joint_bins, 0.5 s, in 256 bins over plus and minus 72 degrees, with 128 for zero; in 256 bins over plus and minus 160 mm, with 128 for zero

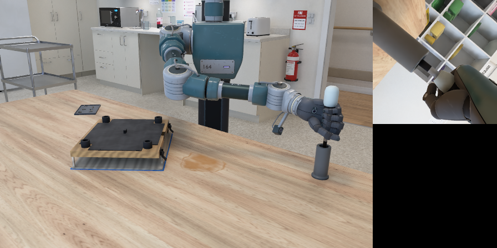R joints 72 -8 -91 73 -5 -37 -12, 617 347 156, 98 15 -10, -16 97 -16, 0, tips 35 63 103, 20 37 67, 6 36 67, -9 32 63, -22 31 60. Torso joints 593. Base. Camera 1503 75 472, -94 -12 -32, -13 99 -1

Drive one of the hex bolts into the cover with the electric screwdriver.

143 129 129 134 146 122 123 0 128 128 128 128 128 128 128 128 128 128 128 128 128 128 128 126 128 128 128
